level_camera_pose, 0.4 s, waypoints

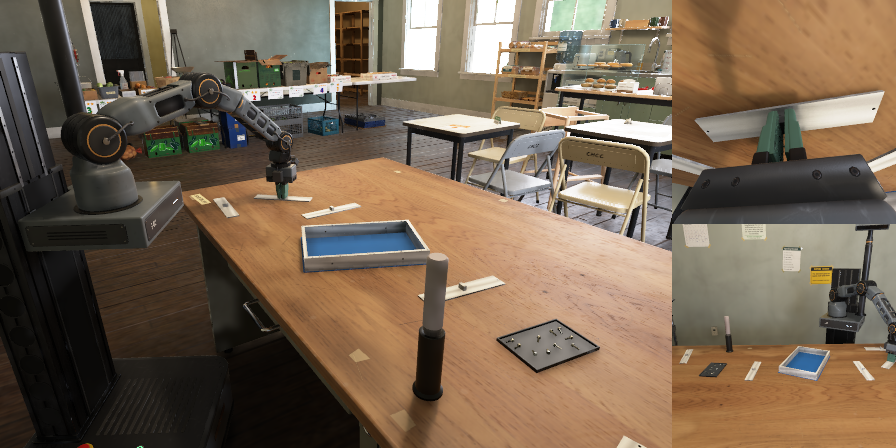R -199 493 1491, 0 100 0, 98 0 -22, 7. Base. Camera 514, -1 38 93, 100 2 0
R450623623500600500598500478007 B500500500

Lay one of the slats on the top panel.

R453612611500600500594500465000
